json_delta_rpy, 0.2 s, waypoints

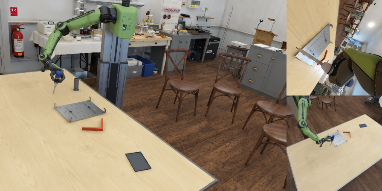R 343 -546 954, 94 -18 -28, 13 97 -19, 25, tips 16 29 123, 23 69 125, 7 69 124, -10 43 56. Base. Camera 2065 -723 1657, -82 41 -40, 38 91 15

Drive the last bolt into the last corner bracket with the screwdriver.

{"arm": {"position": {"x": 0.5, "y": 9.5, "z": 6.9}, "rotation": {"roll": -1.0, "pitch": -3.9, "yaw": 2.5}, "grip": 0.11, "thumb": {"thumb_x": 1.5, "thumb_y": 23.9, "thumb_z": -8.1}, "index": {"index_x": -1.1, "index_y": -12.4, "index_z": -3.2}, "middle": {"middle_x": -0.7, "middle_y": -12.1, "middle_z": -4.3}, "ring": {"ring_x": 0.0, "ring_y": 0.1, "ring_z": 0.0}}}
